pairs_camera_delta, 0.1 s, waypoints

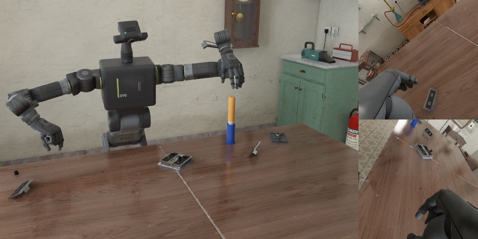R -523 118 1407, 3 94 33, 100 -2 -2, 17, tips 15 25 124, 15 69 126, 7 43 74, -10 40 66, -21 39 60. L 227 -166 1550, 1 94 33, -33 -30 89, 96, tips 15 12 123, 21 -106 124, 4 -106 125, -13 -107 122, -28 -104 102. Base. Camera 671, -2 -94 -33

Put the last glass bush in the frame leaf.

R: position x=-87 y=+18 z=-17 rotation rx=+0.2 ry=-0.1 rz=+0.0 grip=+1 thumb thumb_x=+0 thumb_y=+0 thumb_z=+0 index index_x=+0 index_y=+0 index_z=+0 middle middle_x=+0 middle_y=+0 middle_z=+0 ring ring_x=+0 ring_y=+0 ring_z=+0 little little_x=+0 little_y=+0 little_z=+0 | L: position x=+0 y=+0 z=+0 | base forward=+0 left=+0 turn_left=+0.0
